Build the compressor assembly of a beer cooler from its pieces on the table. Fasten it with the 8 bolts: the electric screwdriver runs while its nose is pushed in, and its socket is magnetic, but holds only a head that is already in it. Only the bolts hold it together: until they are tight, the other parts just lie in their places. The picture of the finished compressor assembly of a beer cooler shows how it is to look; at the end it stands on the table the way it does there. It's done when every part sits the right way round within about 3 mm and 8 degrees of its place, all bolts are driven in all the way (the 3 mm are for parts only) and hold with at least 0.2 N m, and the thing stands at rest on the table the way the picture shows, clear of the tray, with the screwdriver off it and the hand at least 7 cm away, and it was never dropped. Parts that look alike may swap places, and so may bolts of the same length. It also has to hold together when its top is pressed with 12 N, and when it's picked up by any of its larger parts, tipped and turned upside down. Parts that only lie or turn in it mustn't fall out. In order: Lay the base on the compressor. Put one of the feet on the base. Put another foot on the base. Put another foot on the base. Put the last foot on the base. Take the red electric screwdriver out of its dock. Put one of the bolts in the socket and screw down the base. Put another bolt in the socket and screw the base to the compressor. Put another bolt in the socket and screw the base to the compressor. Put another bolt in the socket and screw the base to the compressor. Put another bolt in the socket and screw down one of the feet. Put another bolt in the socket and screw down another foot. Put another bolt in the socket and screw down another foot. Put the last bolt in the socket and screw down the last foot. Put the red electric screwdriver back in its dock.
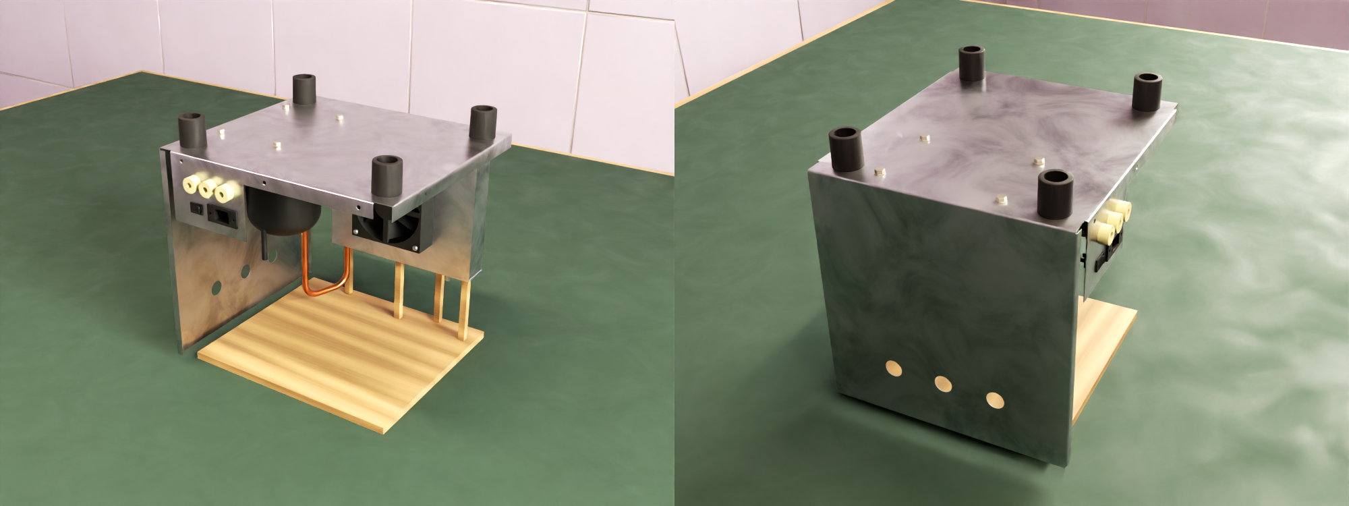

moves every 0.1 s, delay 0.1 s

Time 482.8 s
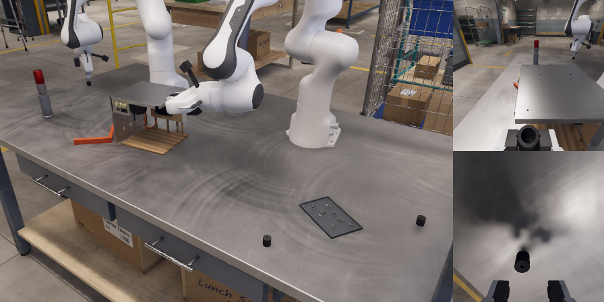C529 R331648722500600500542500409038e387507682 L457607541412517544545500589019e556499559

hold
hold
L500500500501500500500
hold
hold
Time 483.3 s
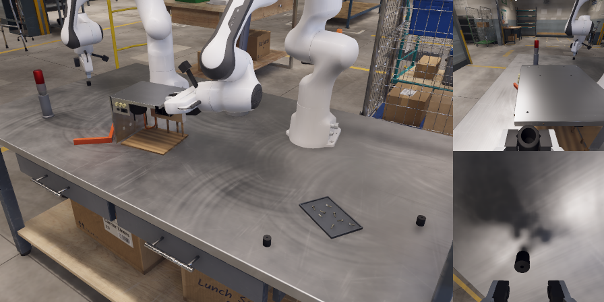C529 R331648722500600500542500409038e387507682 L457607541412517544545500589019e555499558

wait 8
L500500500500499500500
hold
hold
hold
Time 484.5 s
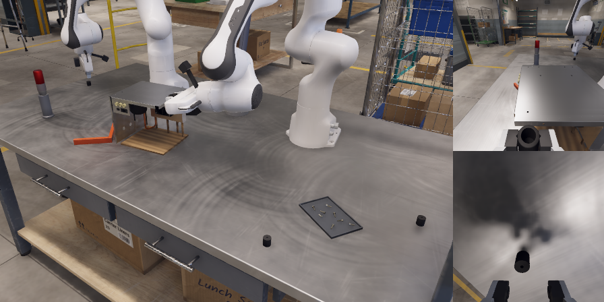C529 R331648722500600500542500409038e387507682 L457607541412517543544500590019e555499558

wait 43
R498504501 L496501502
R495511503 L489501505
R495515504 L484501507
R497515504 L484501508
R498513503 L485501508
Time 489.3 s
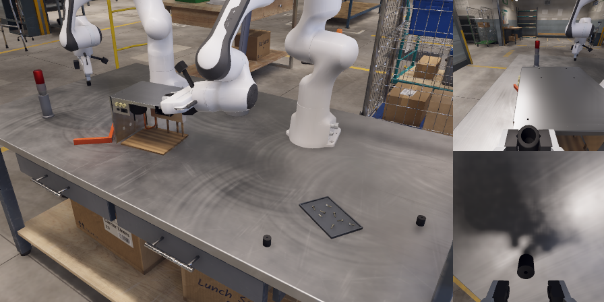C529 R330652723500600500542500409038e383510682 L453607543412517544544500590019e553500558

R500512501 L485501507
R500508500 L486502506
R500504500500500500462 L490505505
L495504502
